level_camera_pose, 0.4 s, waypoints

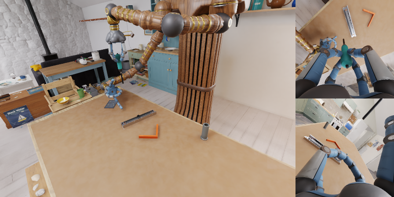R -294 560 1088, 63 -2 -77, -77 9 -63, 0, tips 0 -7 163, 140 0 162, -1 8 163, -140 0 162. L -219 234 1012, -3 100 -1, 82 2 -57, 28, tips 0 24 178, 19 -5 177, -8 -24 178, -29 5 179. Base. Camera 737, -4 49 87, 100 7 0
R427640522563498423423509437000t500500500i500500500m500500500r500500500 L445558503497600499582502443028t500500500i500500500m500500500r500500500 B500500500

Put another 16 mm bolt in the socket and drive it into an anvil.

R437637509562482424423500437000m501499499 L445558503497600499582502443014t496469480i470508479m507545465r545492468
